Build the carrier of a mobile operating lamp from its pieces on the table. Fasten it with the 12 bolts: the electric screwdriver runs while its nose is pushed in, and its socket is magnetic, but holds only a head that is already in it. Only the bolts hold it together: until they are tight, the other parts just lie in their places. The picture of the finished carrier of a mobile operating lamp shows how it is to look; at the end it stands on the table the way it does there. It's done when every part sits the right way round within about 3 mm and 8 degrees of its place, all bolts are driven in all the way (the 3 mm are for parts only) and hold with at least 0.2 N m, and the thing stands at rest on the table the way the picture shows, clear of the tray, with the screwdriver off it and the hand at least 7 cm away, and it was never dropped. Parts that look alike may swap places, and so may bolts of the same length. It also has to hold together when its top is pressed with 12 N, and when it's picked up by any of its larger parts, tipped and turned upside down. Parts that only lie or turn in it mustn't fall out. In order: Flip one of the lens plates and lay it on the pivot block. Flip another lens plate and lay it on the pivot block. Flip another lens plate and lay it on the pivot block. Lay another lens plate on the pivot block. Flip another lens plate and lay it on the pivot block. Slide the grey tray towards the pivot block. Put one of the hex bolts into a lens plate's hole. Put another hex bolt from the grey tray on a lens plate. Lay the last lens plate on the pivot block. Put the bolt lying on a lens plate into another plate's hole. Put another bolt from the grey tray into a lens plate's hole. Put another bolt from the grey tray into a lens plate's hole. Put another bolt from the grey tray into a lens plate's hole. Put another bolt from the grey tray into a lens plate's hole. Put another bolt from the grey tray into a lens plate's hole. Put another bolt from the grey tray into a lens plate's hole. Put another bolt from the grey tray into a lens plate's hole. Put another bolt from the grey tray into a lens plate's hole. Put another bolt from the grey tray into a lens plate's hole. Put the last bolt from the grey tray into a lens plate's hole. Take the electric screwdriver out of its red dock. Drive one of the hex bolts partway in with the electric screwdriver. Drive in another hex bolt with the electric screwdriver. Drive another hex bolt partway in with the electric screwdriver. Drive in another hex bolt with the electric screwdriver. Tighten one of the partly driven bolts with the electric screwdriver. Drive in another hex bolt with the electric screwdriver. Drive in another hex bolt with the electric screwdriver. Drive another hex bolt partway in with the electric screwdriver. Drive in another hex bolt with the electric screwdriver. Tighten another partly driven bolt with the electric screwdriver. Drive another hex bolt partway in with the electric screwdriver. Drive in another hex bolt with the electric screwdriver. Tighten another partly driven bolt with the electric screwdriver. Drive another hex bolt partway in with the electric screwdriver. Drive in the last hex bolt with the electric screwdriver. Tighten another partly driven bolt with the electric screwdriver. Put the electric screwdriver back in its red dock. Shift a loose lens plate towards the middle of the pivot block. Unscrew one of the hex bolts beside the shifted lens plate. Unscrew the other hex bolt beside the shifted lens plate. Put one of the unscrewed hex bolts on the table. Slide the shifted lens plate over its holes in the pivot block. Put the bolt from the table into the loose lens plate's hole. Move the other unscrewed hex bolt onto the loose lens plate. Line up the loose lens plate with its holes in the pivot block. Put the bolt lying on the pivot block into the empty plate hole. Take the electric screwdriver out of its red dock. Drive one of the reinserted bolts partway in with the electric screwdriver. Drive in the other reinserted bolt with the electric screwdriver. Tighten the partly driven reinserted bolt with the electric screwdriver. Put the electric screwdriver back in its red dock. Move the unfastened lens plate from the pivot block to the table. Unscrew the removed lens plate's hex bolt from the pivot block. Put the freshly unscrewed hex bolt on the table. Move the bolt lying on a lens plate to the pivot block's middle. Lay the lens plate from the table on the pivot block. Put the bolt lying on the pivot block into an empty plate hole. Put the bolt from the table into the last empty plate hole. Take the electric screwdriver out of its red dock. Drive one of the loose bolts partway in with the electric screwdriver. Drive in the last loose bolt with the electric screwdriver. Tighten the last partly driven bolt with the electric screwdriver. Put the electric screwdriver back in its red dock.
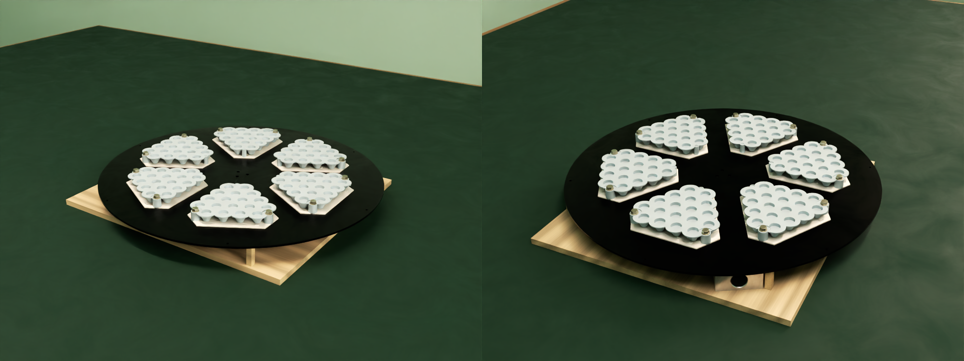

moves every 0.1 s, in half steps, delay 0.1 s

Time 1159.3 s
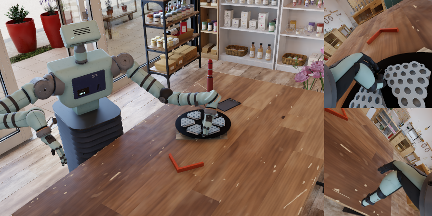C529 R371717543502600499570498428081t513489603i518587605m503589605e283683577 L538748613475597506507495600007t515474591i515447591m506463562e491715672

L497502503
Lt500497499i500502500
Lt500495498i500504499m500500498
Lt501494498i501505498m500500497
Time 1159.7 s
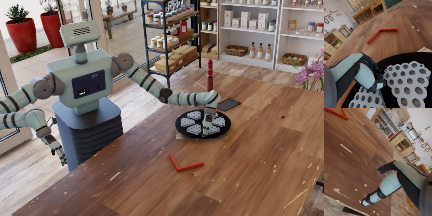C529 R371717543502600499570498428081t513489603i518587605m503589605e283683577 L538748613475597506507495600005t515473590i515448591m506463562e491715673

L499500504501500499500i501504498
Lt500497499i500503499m500500497
L499496501499500501500t500498499i500502500m500500497
L499496501499500501500t500498499i500502500
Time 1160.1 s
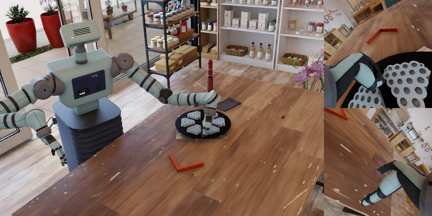C529 R372717543502600499570498428081t513489603i518587605m503589605e283683577 L538749613476597507507495600000t515468588i516453589m506463558e491716673

Lt500497500i500502500m500500497
Li500502500
Lt500497500i500502500m500500498
Li500503500m500500498
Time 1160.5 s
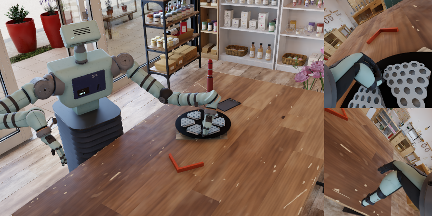C529 R371717543502600499570498428081t513489603i518587605m503589605e283683577 L538748613475597506507495600000t515466588i516454589m506463555e491715673

Lt500497499m500499498
Li500504499
L500500503t501496499
Li501504498
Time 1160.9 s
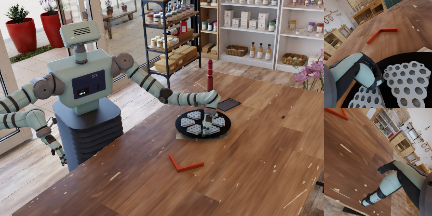C529 R371717543502600499570498428081t513489603i518587605m503589605e283683577 L538748613475597506507495600000t515466589i516455590m506462553e491715673

hold
Lt500496498
hold
hold
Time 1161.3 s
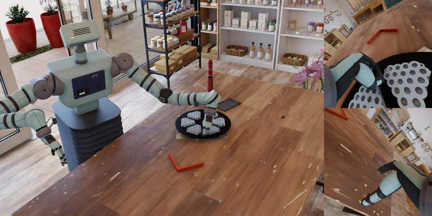C529 R371717543502600499570498428081t513489603i518587605m503589605e283683577 L538748613475597506507495600000t515466589i516455590m506462553e491715673

hold
hold
hold
hold
